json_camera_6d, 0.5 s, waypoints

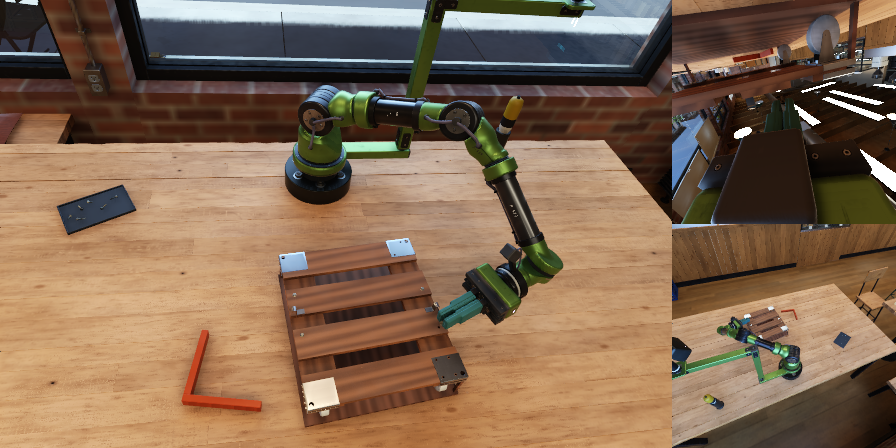R 197 166 778, -88 41 -24, 47 68 -56, 6. Camera 778, 8 -67 -74
{"arm": {"position": [0.197, 0.166, 0.778], "rotation": [0.068, 0.602, 0.795, 0.472, 0.683, -0.558], "gripper": 0.006}}

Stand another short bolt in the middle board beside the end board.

{"arm": {"position": [0.196, 0.168, 0.781], "rotation": [0.070, 0.602, 0.795, 0.470, 0.683, -0.558], "gripper": 0.000}}
